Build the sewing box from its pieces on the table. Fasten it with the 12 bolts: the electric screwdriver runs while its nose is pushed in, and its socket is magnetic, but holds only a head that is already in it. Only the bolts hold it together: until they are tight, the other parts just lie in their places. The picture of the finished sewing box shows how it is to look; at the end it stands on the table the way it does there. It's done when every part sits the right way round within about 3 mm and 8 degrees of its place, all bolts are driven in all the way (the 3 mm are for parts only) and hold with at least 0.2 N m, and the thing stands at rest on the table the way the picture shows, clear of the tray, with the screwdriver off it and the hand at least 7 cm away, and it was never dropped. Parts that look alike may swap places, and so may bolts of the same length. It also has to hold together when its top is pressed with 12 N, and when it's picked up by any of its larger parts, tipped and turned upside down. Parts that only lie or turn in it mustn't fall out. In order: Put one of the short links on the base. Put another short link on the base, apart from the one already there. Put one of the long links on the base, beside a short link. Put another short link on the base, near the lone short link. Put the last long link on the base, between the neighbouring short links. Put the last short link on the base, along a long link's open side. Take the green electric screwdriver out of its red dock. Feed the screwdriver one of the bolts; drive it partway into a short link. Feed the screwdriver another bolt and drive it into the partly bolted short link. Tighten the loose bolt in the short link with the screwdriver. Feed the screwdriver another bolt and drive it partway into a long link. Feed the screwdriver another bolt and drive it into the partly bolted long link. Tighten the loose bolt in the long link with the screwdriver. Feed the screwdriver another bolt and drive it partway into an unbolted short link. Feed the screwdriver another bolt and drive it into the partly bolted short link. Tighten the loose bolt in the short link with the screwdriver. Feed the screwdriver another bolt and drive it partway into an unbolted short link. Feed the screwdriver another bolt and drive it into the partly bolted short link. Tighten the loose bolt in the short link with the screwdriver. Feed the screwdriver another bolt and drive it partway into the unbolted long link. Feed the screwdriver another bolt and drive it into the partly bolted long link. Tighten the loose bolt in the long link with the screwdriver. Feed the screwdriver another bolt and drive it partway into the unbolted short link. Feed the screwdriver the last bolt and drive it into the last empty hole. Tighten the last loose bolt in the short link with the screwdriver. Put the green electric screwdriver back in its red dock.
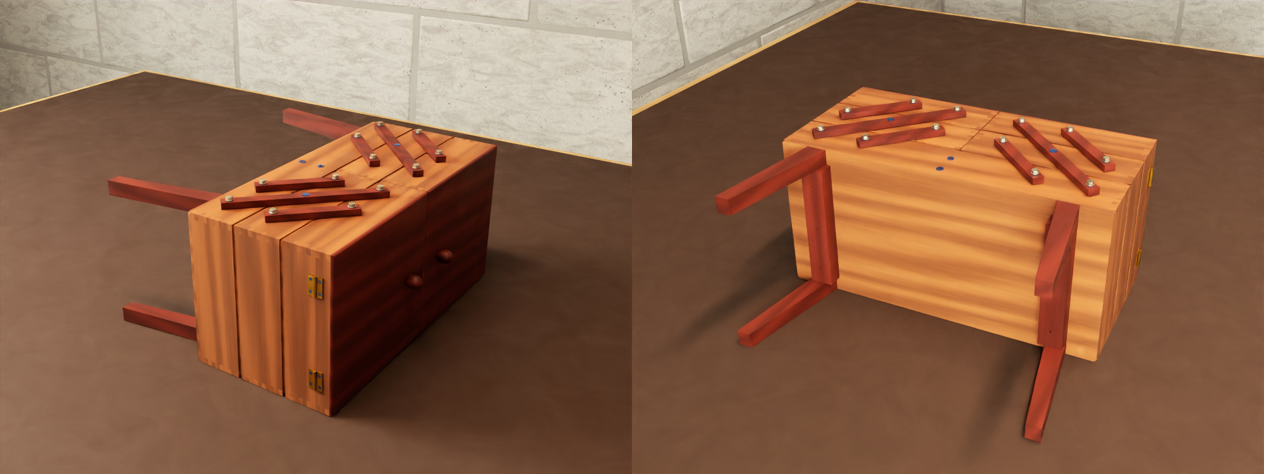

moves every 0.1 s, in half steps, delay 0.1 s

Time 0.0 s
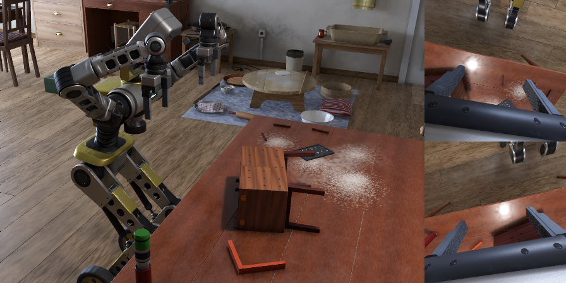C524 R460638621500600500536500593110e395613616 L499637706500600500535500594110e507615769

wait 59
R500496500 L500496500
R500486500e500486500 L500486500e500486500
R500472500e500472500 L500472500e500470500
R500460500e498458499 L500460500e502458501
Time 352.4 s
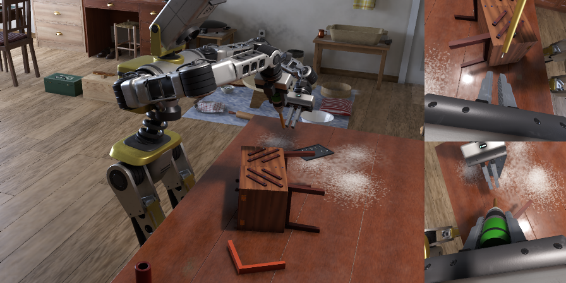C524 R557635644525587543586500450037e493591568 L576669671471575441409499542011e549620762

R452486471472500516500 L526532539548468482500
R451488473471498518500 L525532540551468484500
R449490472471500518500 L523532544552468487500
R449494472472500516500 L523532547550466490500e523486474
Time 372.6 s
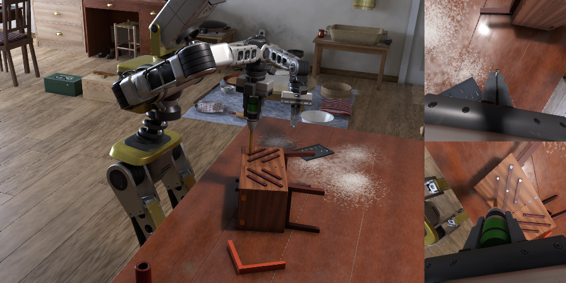C524 R537645631500600499586500450037e493582575 L580673682491594466402498522002e548619763

L478488452450530517500e499502502
L477488453453528516500
L478492459460526516500
L481496465471520513500
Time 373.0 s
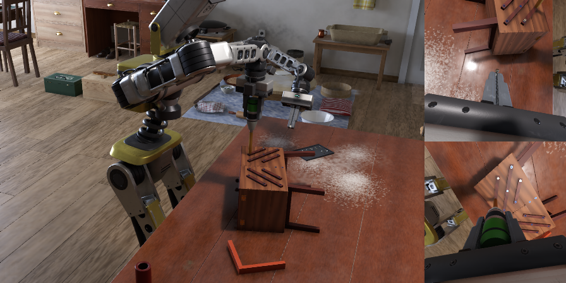C524 R537645631500600500587500450037e493582575 L575671672470574440410499543002e550620761

L485496470483512509500
L489498479
L494500490
L498500496500500500500
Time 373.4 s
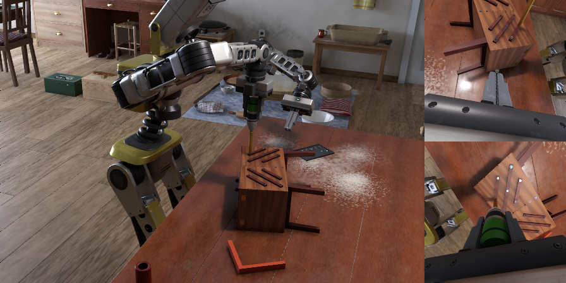C524 R537645631500600500586500450037e493582575 L573670666462566435413499550002e552621759

hold
hold
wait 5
R500504500
R500498500500498500500
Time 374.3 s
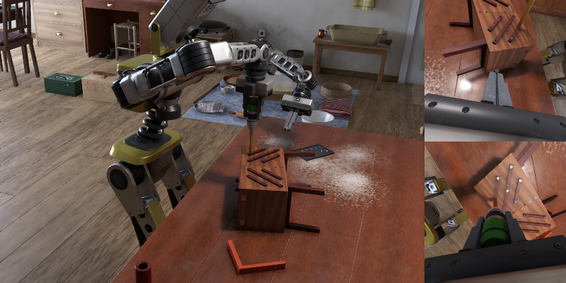C524 R537645631500600499586500450037e493581575 L572670666462566435413499550002e552621759

R500498500500494500500
R499500502500488500500
R500492500500490500500
R500482500
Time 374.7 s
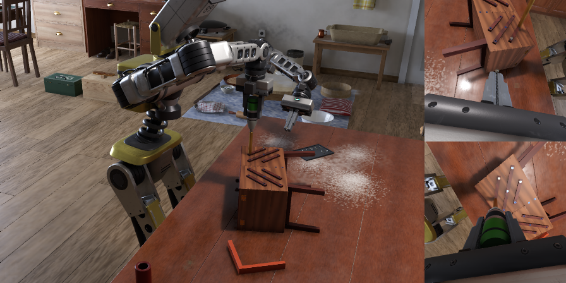C524 R537644631500600499589500455037e493582575 L572670666462566435413499550002e552621759

R500480500
hold
hold
hold
hold
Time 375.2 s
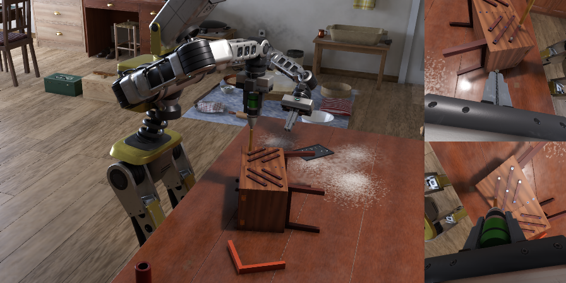C524 R537641631500600499589500455037e493581575 L572670666462566435413499550002e552621759

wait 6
R500494500
R502486501
R512478507
R523472516500502500500
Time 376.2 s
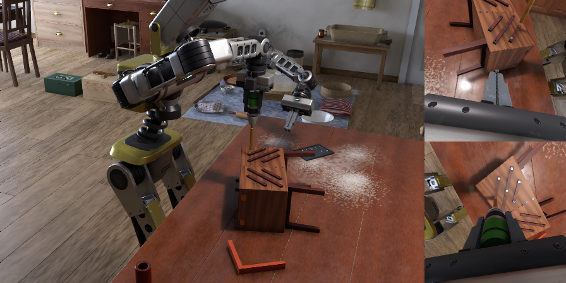C524 R538639632500600499589500455037e493580576 L572670666462566435413499550002e552621759

R537476527500506500500
R550482534500508500500
R544488531500506500500
R530492525500504500500
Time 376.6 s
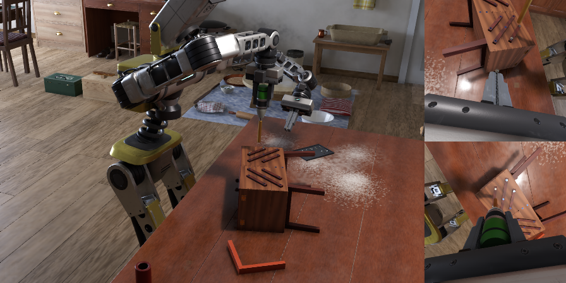C524 R547635638499600499587501451037e499580585 L573670666462566435413499550002e552621759

R515496514
hold
hold
hold
hold
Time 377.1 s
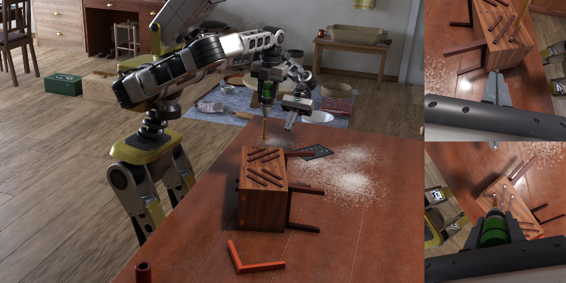C524 R549635640499600500587500450037e500581588 L572670666462566435413499550002e552621759

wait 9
R499500502500498500500
R501504503500490500500
R502510504500482500500
R502514504500472500500
R500518504501466498500
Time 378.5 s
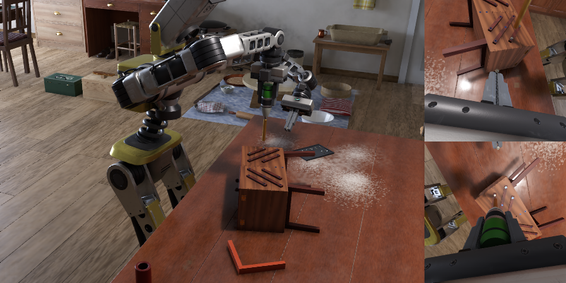C524 R549637640499600499591501459037e501582588 L572670666462566435413499550002e552621759

R499520506501462498500
R500518504500466500500
R502512504499474502500
R502508504500482500500
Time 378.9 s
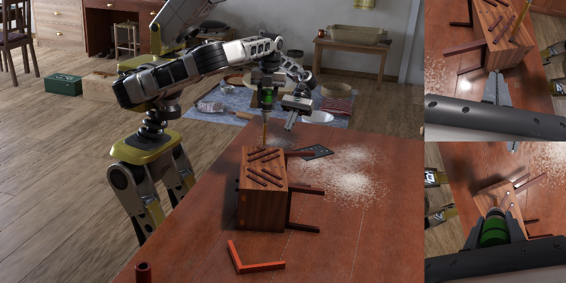C524 R549641642500600500599500484037e503586587 L572670666462566435413499550002e552621759

R502506501
R498504499
R496502500
R497500501500506500500
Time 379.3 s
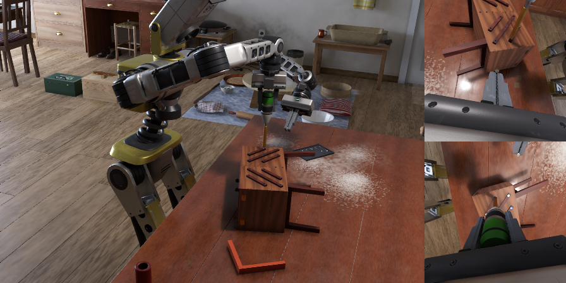C524 R549643642500600500599500489037e503586587 L572670666462566435413499550002e552621759

R504500498500520500500
R507500497499532502500
R505502503500536500500e497490512
R501502505500536500500 Le500496500
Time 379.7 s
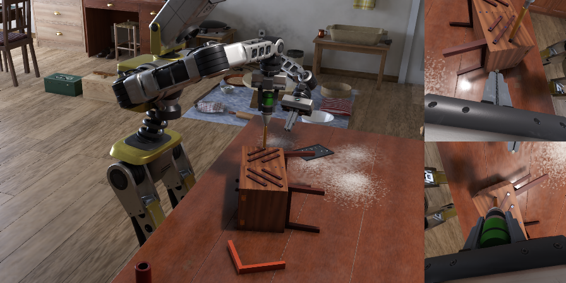C524 R550643642499600500596501473037e503585588 L572670666462566435413499550002e552622759

R496502502500538500500
R495502497500538500500
R499502497500536500500
R502504501499536502500
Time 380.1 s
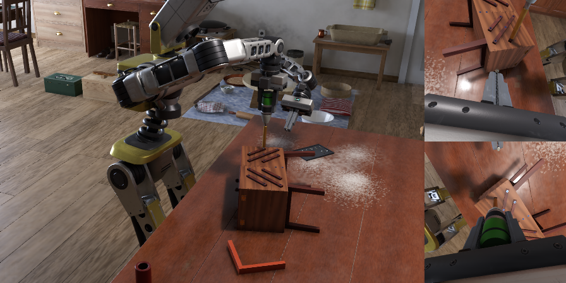C524 R550643642500600500585500447037e502583588 L572670666462566435413499550002e552621759

R502504501499538502500
R502504501500538500500
R500506500500536500500
R500506500500530500500
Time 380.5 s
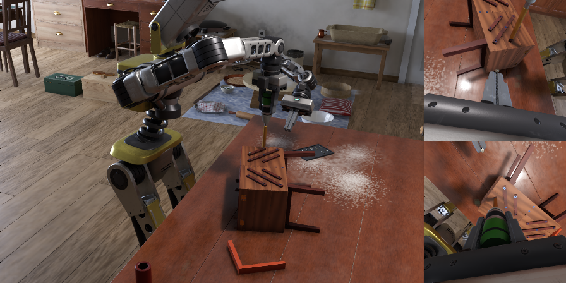C524 R550643642499600500567500426037e501581589 L572670666462566435413499550002e552621759

R499504502500516500500
R499502502
hold
hold
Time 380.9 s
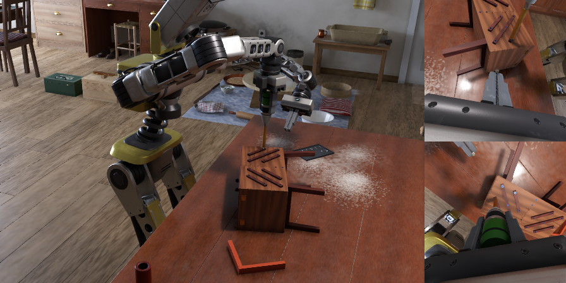C524 R550643642499600500559500419037e501581590 L572670666462566435413499550002e552621759

hold
hold
hold
hold
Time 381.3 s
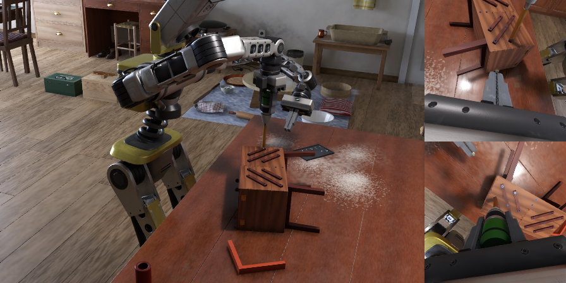C524 R550643642499600500559500419037e501581590 L572670666462566435413499550002e552621759

hold
R501500503
R501498505500496500500
R499500502502484501500
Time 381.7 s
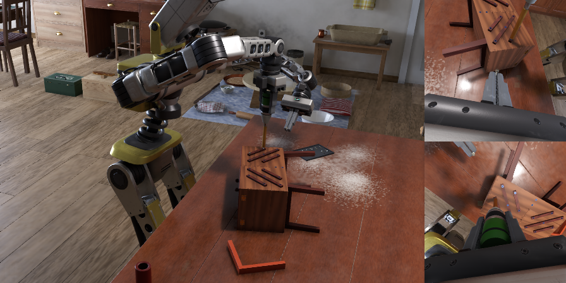C524 R550643642499600499559500419037e501581590 L572670666462566435413499550002e552621759

R500500496503470499500
R502500497503464499500
R503500502500462500500
R498500503500462500500
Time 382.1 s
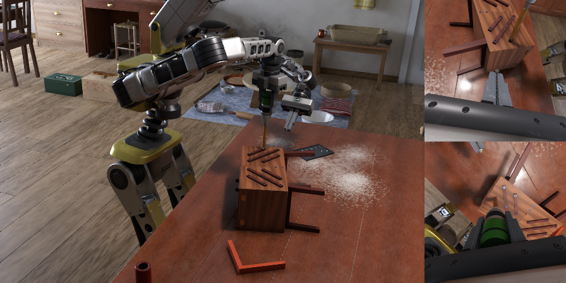C524 R550643642499600500575501433037e502583589 L572670666462566435413499550002e552621759

R492500502501462498500
R495502501501464498500
R501502503502464501500
R502504501501462503500
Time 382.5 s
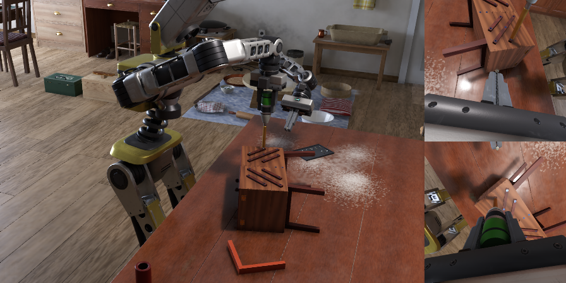C524 R549643642500600499590500457037e502584588 L572670666462566435413499550002e552621759

R502504501502462501500
R500506500502464501500
R500506500500466500500
R500504500500478500500
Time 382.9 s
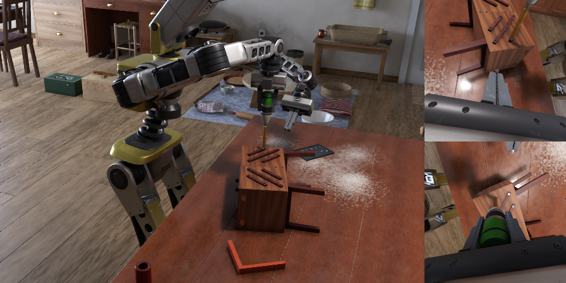C524 R550643642499600499599501483037e503586587 L572670666462566435413499550002e552621759

R500502500
hold
hold
hold
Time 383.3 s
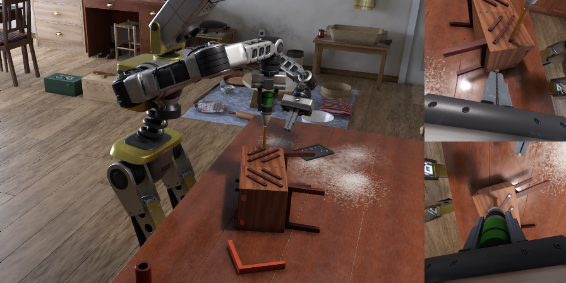C524 R549643642499600499600501490037e503586587 L572670666462566435413499550002e552621759

hold
hold
hold
hold
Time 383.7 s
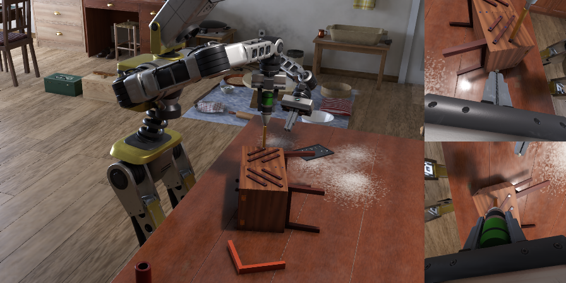C524 R549643642499600499600500490037e503586587 L572670666462566435413499550002e552621759

R503502499
R503500502
R503500502501506498500
R497500501501522498500
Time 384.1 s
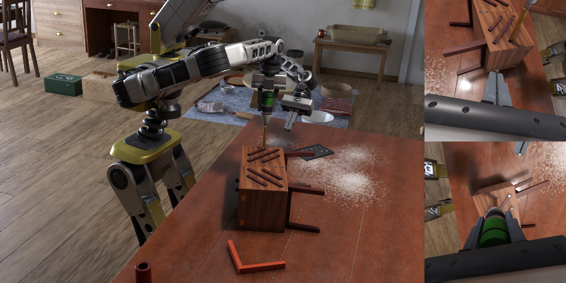C524 R550643642499600499599501490037e504586588 L572670666462566435413499550002e552621759

R496500500501534498500
R501500498501538498500
R505500499502536501500e497490505
R505500503502536501500
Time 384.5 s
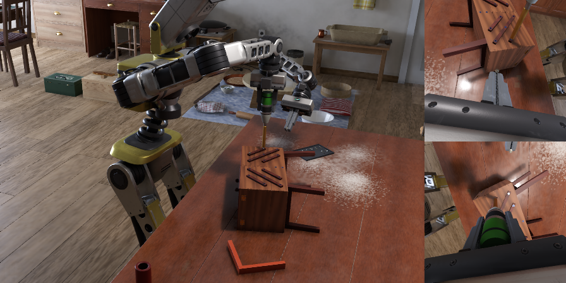C524 R550643642500600500594500466037e503585588 L572670666462566435413499550002e552621759

R503500507500538500500
R500502504501538498500
R500502500501536498500 L500500500
R501504498503536499500
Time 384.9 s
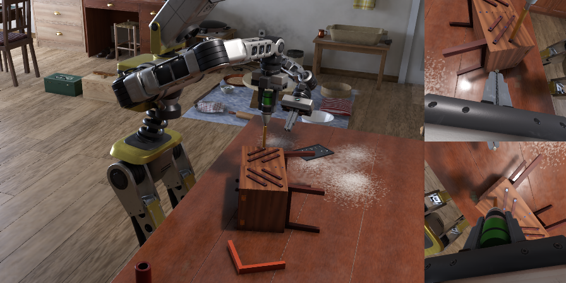C524 R550643642499600499581500442037e502583589 L572670666462566435413499550002e552621759

R501504498503538499500
R500502500501538498500
R500504500500530500500
R500502500502516501500
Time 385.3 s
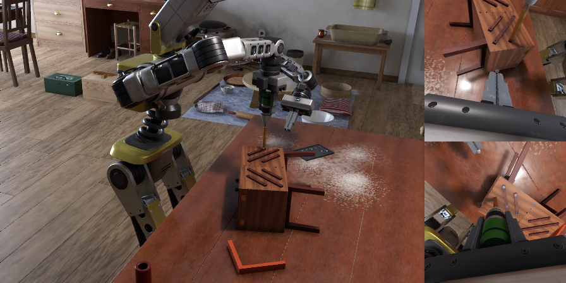C524 R550643642500600499562500422037e502581589 L572670666462566435413499550002e552621759

hold
hold
hold
hold
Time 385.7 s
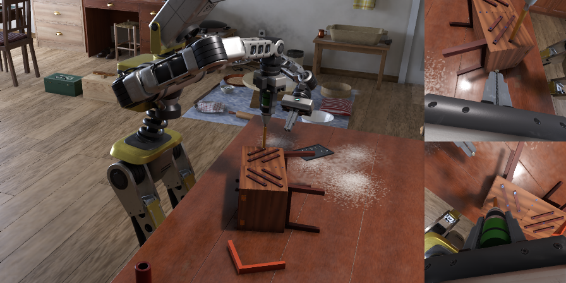C524 R550643642499600500559500419037e501581589 L572670666462566435413499550002e552621759

hold
hold
hold
R499504502
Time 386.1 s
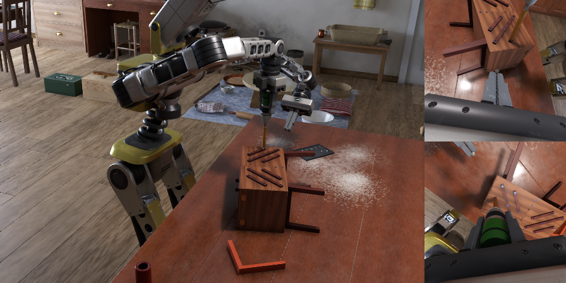C524 R550643642499600500559500419037e501581589 L572670666462566435413499550002e552621759

R499510502
R498514503
R499514502
R499512502
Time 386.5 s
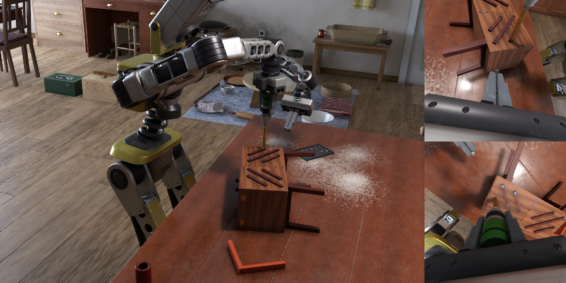C524 R550644642500600499559500419037e502582589 L572670666462566435413499550002e552621759

hold
hold
hold
hold
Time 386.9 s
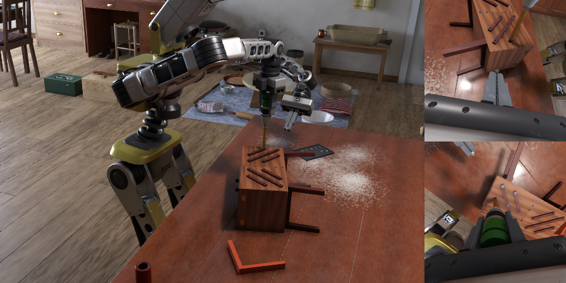C524 R550644642500600499559500419037e502582589 L572670666462566435413499550002e552621759

hold
hold
hold
hold
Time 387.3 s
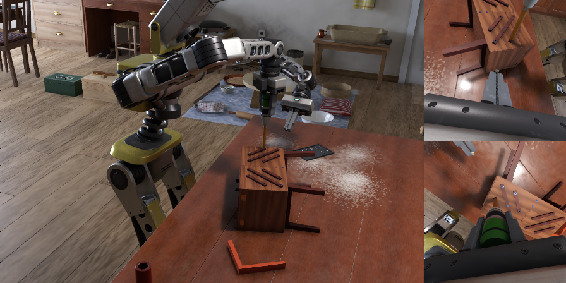C524 R550644642500600499559500419037e502582589 L572670666462566435413499550002e552621759

hold
hold
hold
hold
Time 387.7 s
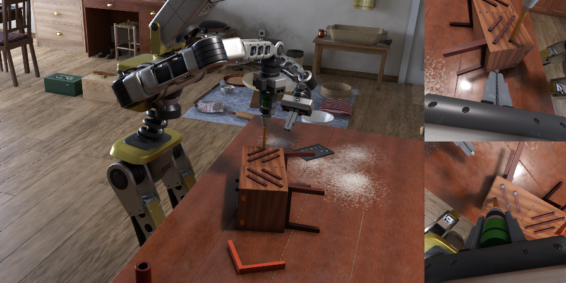C524 R550645642500600499559500419037e502582589 L572670666462566435413499550002e552621759

hold
R500510500
hold
R499510502
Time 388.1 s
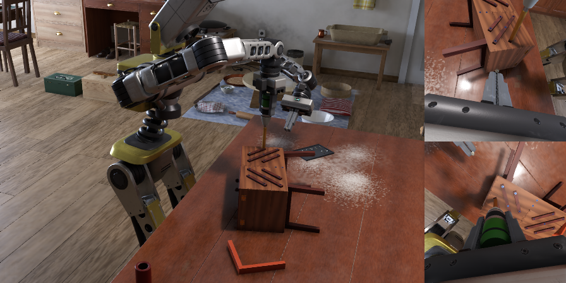C524 R550645642500600500559500419037e502582589 L572670666462566435413499550002e552621759

hold
R499510502
hold
hold
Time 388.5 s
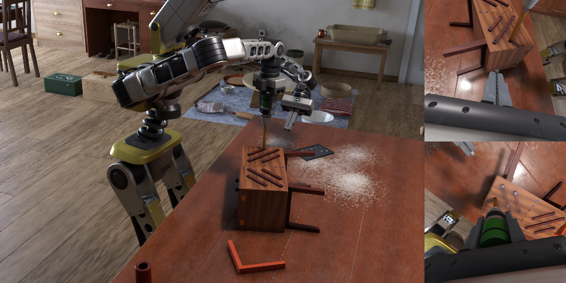C524 R550645642500600500559500419037e502582589 L572670666462566435413499550002e552621759

hold
hold
hold
hold
